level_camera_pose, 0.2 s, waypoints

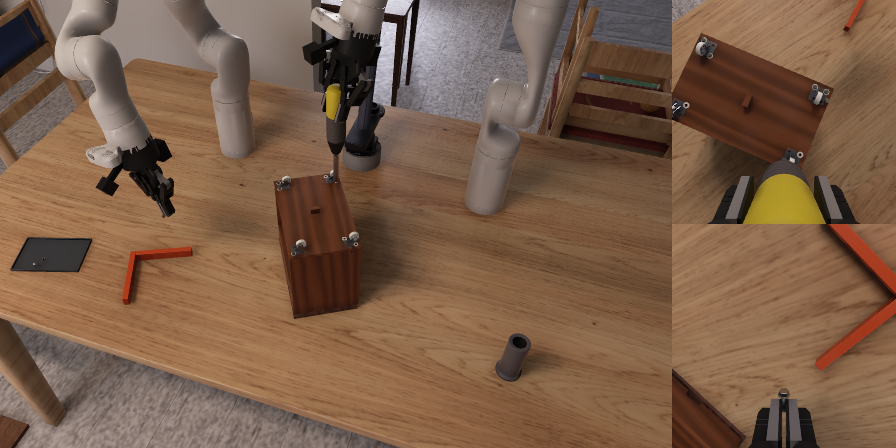R -338 791 832, 25 96 -14, -74 29 61, 2. L 3 597 892, -25 95 -17, -58 0 82, 37. Camera 967, 0 71 70, 100 -1 0
R416698458525596486426529561002 L501649473475595483442500582037

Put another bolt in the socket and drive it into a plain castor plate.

R426695458530594484414534538000 L501650473475595483442500582025
